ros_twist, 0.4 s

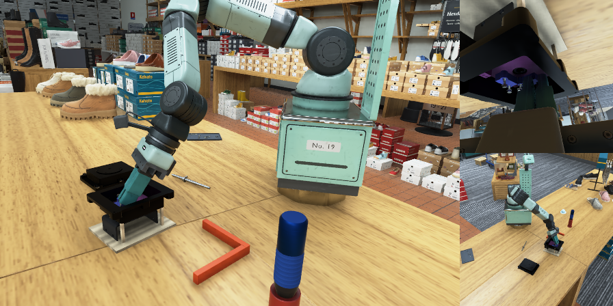R 386 331 84, 43 35 -84, -62 78 0, 6. Camera 81 870 389, 17 -93 -32, -98 -19 4

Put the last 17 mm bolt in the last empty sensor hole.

twist: {linear: {x: 0.000, y: 0.000, z: 0.000}, angular: {x: 0.00, y: 0.00, z: 0.00}}
gripper: {position: 0.009}
